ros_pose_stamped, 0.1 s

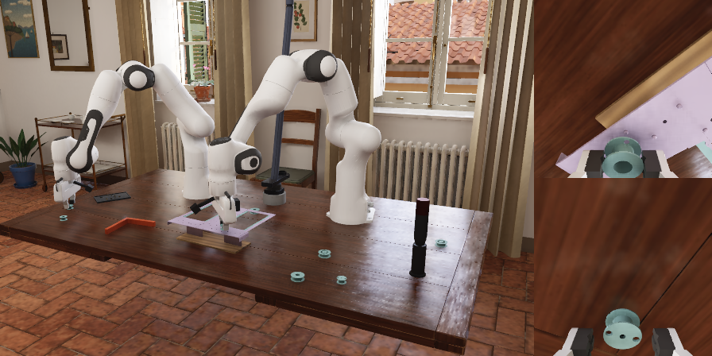R 454 -749 24, 0 0 -100, 88 47 0, 44. L 534 85 95, 0 0 -100, -69 -72 0, 27. Camera 1797 916 669, -85 -45 -27, -46 89 -1
right_pose: {position: {x: 0.4537, y: -0.7494, z: 0.0237}, orientation: {x: 0.516, y: 0.856, z: 0.000, w: 0.000}}
right_gripper: {position: 0.0440}
left_pose: {position: {x: 0.5339, y: 0.0849, z: 0.0950}, orientation: {x: -0.928, y: 0.374, z: 0.001, w: 0.000}}
left_gripper: {position: 0.0275}

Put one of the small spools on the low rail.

right_pose: {position: {x: 0.4535, y: -0.7504, z: 0.0187}, orientation: {x: 0.517, y: 0.856, z: 0.000, w: 0.001}}
left_pose: {position: {x: 0.5338, y: 0.0849, z: 0.0880}, orientation: {x: -0.928, y: 0.374, z: 0.000, w: 0.000}}
left_gripper: {position: 0.0230}
